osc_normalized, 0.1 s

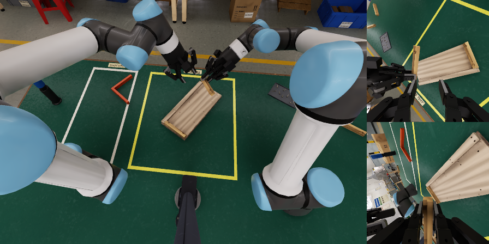R 492 -37 171, -46 67 -58, 0 -65 -76, 18. L 430 46 252, 2 -43 -90, -58 73 -36, 45. Camera -96 7 845, 47 5 -88, 11 -99 0

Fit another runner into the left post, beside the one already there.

[0.007, 0.062, 0.022, 0.067, 0.026, 0.029, 0.78, 0.025, -0.021, -0.003, -0.017, -0.005, -0.016, -0.05]
